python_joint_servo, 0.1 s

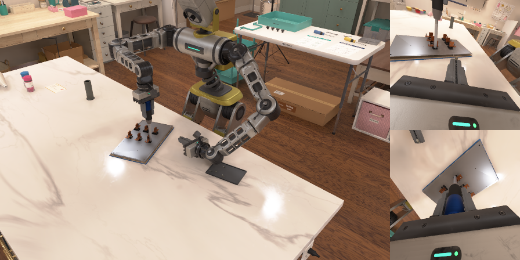R joints 88 14 -89 92 -91 89 -9, 424 6 930, 0 2 -100, 100 -5 0, 31. L joints 46 57 -87 83 -11 63 -127, 360 149 818, -9 -99 -13, -100 9 1, 2. Torso joints 392. Base. Camera 1246 1035 1683, -62 -56 -54, -67 74 0
right.servo_j([1.544, 0.249, -1.562, 1.607, -1.594, 1.554, -0.160])
right.gripper.move(0.031)
left.servo_j([0.798, 1.003, -1.523, 1.454, -0.200, 1.108, -2.215])
left.gripper.move(0.002)
torso.move(0.392)
base.move(0.000, 0.000, 0.000)

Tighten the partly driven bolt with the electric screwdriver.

right.servo_j([1.544, 0.248, -1.562, 1.606, -1.592, 1.555, -0.160])
right.gripper.move(0.000)
left.gripper.move(0.000)
